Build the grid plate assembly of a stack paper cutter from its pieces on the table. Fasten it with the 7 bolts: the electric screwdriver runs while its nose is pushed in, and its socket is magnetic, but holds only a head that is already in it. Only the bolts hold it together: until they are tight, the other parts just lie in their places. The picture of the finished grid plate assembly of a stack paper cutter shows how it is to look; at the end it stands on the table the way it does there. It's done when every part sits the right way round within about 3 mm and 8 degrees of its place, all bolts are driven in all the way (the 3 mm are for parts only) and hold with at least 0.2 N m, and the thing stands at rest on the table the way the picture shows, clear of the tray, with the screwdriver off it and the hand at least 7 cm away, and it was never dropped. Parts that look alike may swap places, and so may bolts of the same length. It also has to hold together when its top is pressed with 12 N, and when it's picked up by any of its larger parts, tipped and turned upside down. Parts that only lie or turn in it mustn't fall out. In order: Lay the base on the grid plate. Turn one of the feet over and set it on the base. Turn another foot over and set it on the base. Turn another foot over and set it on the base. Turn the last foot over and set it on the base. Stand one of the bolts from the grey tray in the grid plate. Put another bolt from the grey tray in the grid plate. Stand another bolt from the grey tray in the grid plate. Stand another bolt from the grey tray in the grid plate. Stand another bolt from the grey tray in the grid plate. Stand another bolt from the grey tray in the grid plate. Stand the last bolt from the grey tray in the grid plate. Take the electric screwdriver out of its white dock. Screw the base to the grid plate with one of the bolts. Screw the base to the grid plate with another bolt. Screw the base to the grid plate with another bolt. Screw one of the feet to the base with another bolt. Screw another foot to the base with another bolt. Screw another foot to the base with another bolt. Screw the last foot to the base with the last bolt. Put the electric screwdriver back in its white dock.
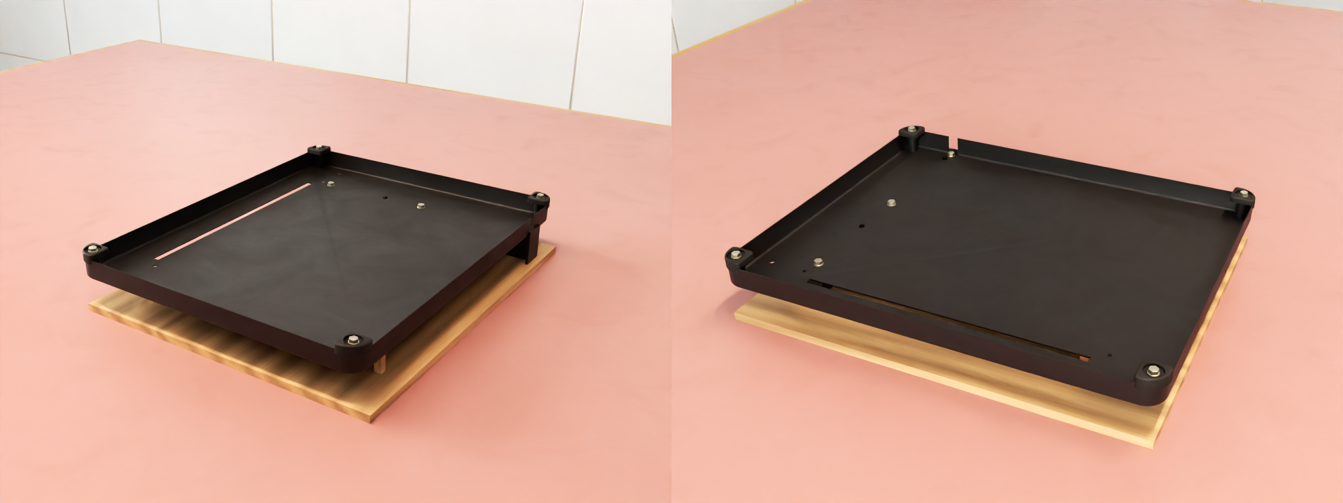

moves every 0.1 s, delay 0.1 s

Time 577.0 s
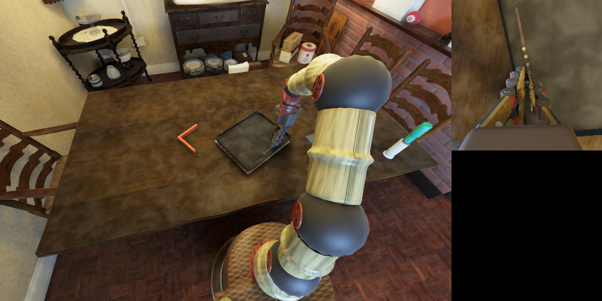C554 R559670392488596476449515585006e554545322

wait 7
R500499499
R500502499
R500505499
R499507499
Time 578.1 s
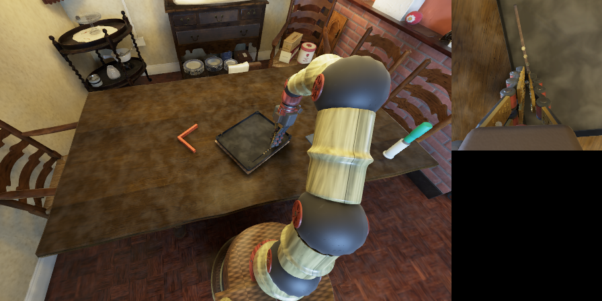C554 R559671392487596476449515585006e555545323

R499507499
R499506499
R499503499
R499501499
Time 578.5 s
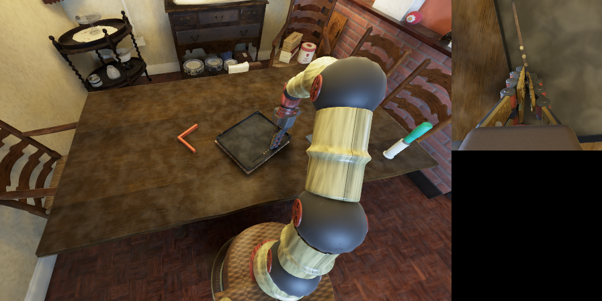C554 R558674392487596476449515585006e555547324

hold
R499499499
R499499499
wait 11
R499498500
hold
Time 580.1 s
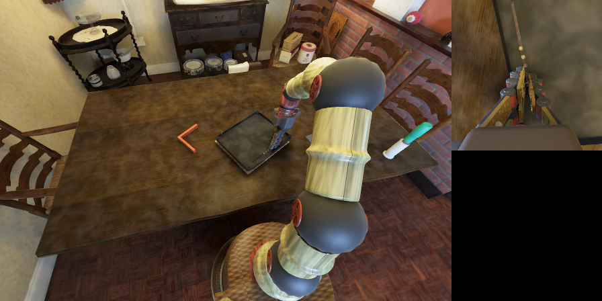C554 R558675392487596476449515585006e555547325

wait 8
R499499499500500500506
hold
hold
R500498499
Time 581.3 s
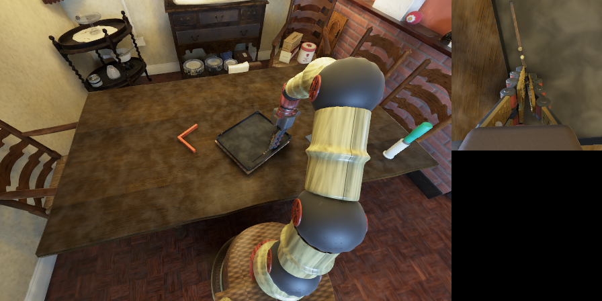C554 R558675393487596476449515585006e555547325

hold
hold
hold
hold
hold
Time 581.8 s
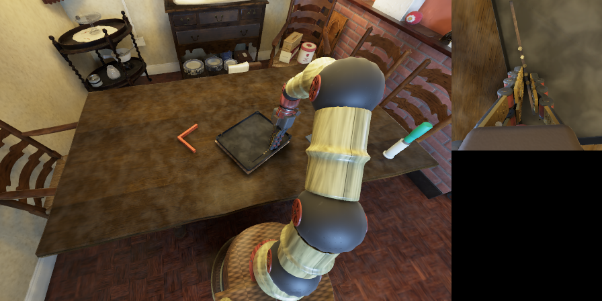C554 R558675393487596476449515585012e555547325

hold
hold
hold
hold
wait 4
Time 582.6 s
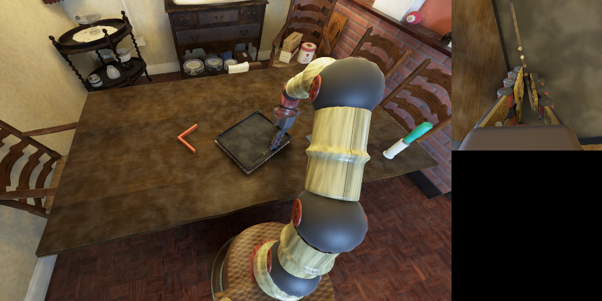C554 R558675393487596476449515585012e555547325

hold
hold
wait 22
R501495499
R502489499501501500500
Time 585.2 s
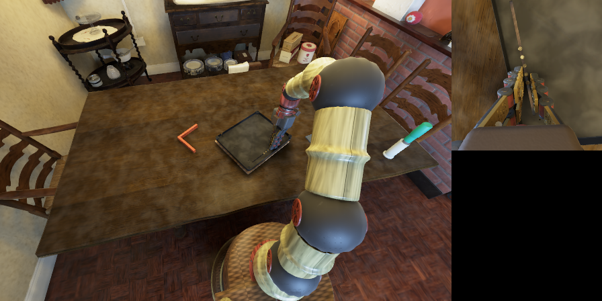C554 R558675393487596476449515585012e555547325

R509480501501505498500
R519474504501509497500
R532476510502513495500
R542482514502518494500
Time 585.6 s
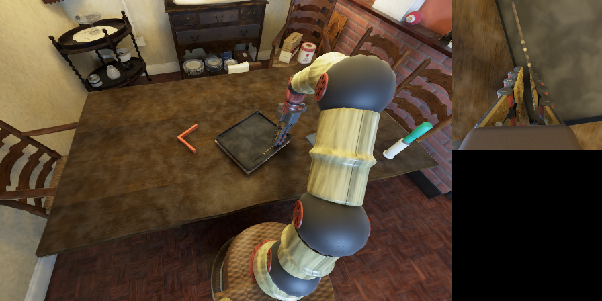C554 R564667394488597478457515589012e556545322

R549489516502521493500
R553493518503521493500
R552495518504521493500
R551497516504521493500
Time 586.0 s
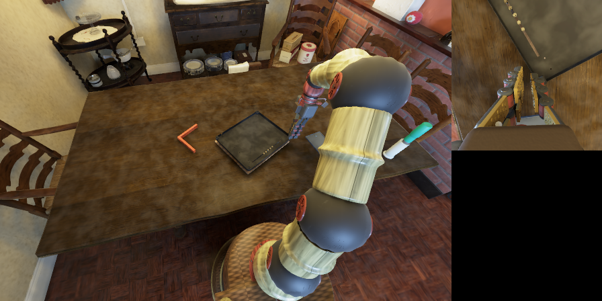C554 R583663402492598485486514598012e562545322

R551499516505521493500
R552502516505521494500
R551506517505520494500
R549512517505519495500
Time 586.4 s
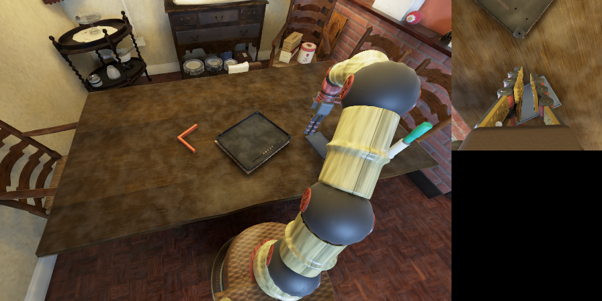C554 R605664409496600492516508598012e570549325

R542519514505516496500
R535525510504513496500
R524525506503509497500
R513520504503505498500
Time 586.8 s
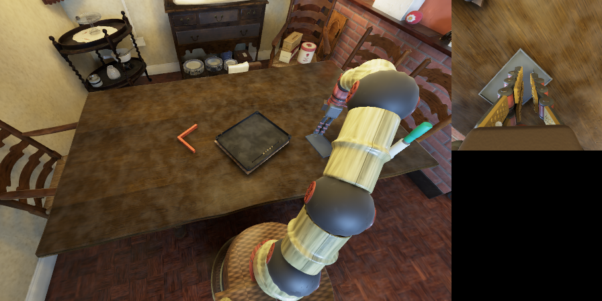C554 R621673414499600498537502593012e578556330

R505510501
hold
R499498499
hold
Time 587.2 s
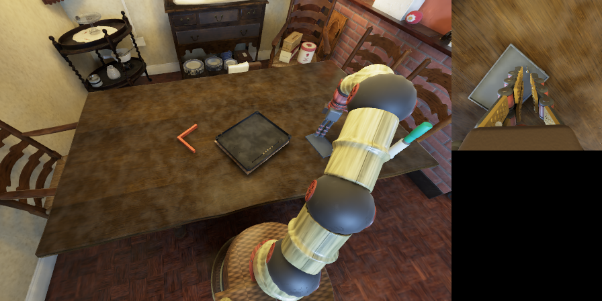C554 R624677415500600500540500592012e581559332

hold
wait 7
R499499499
R500503499
R500507499
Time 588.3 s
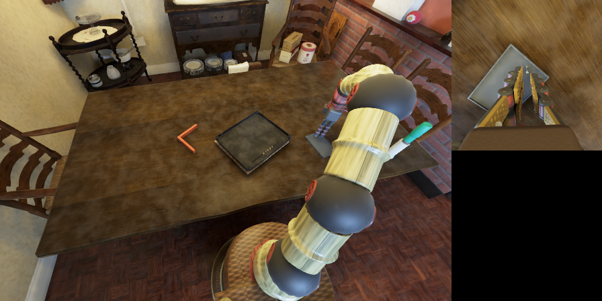C554 R624677415501600500540500592012e581559332

R500510500
R499510500
R499508499
R499505499
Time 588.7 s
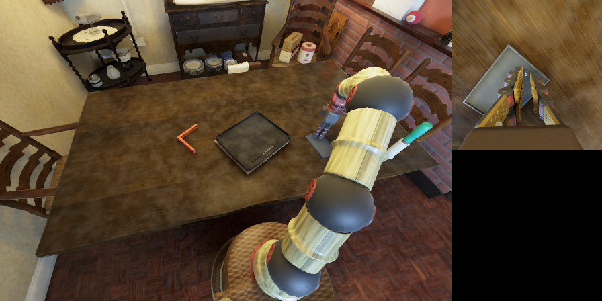C554 R624681416500600500540500592012e581561333

hold
hold
hold
hold
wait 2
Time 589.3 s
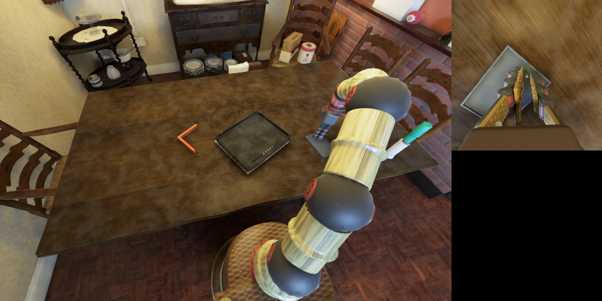C554 R624683416501600500540500592012e582561334

hold
hold
R500500499500500500494
hold
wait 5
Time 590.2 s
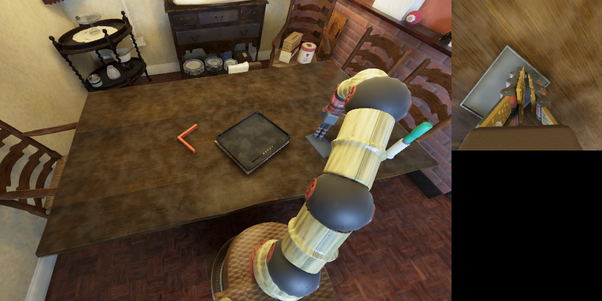C554 R624683416500600500540500592006e582562334

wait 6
R499499498
R498494498
R497488497
R493476496500498499500
R488467493500496498500
